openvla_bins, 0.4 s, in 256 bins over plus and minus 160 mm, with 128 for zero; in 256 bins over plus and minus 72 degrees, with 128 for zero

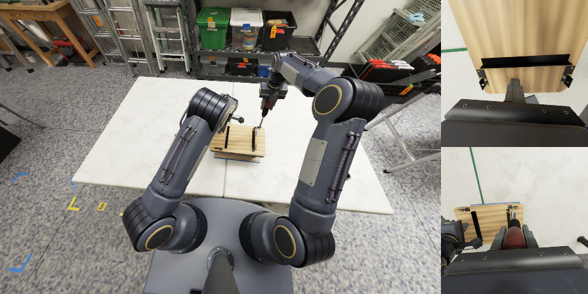R 228 -196 724, 0 51 86, 99 9 -5, 34. L -5 -91 861, -20 46 87, -27 82 -50, 0. Base. Camera 798, 0 -52 -85

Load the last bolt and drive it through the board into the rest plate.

129 133 133 128 128 128 1 128 128 128 128 128 128 0 128 128 128
